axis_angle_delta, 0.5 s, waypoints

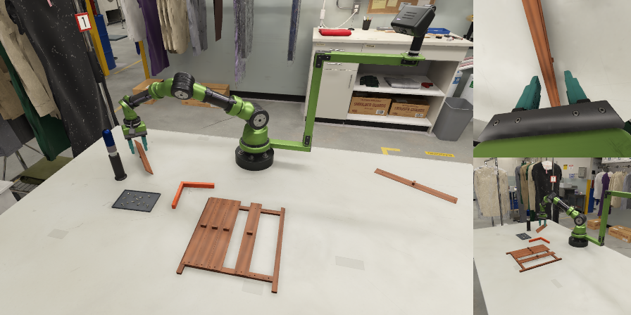R 78 -519 36, 0 -1 -100, 65 -76 1, 47. Camera 987 174 691, -80 -21 -56, -24 97 -2

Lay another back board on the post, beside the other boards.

position: -0.1 0.0 -0.9; rotation: -0.58 0.57 -0.57 0.1; gripper: 4.1
